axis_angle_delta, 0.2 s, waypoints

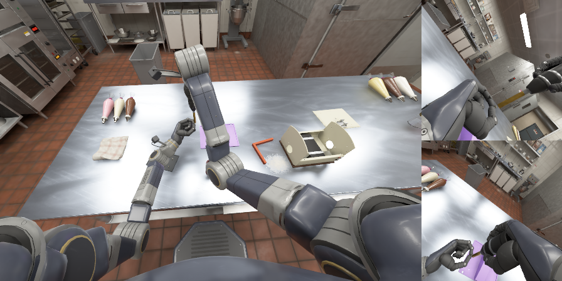R 573 36 308, 2 3 -100, 100 0 2, 27, tips 15 28 123, 24 69 125, 6 71 125, -10 43 56, -21 42 51. L 584 31 171, 19 -96 21, -98 -20 -1, 0, tips 17 -39 106, 20 -51 109, 7 -45 63, -10 -43 56, -22 -42 51. Base. Camera 108 -4 672, 59 -4 -80, -7 -100 0

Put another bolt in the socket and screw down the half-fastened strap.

right position: 0.0 0.0 0.1; gripper: 1.2; thumb: 0.3 3.0 -1.2; index: -0.3 -1.4 -0.4; middle: 0.0 -1.7 -0.7; ring: -0.1 0.0 0.0; little: 0.1 -0.1 0.0
left position: -0.1 0.0 0.3; thumb: 0.3 -1.4 -0.8; index: 0.2 1.3 -1.0; middle: 0.0 0.0 0.0; ring: 0.0 0.0 0.0; little: 0.0 0.0 0.0
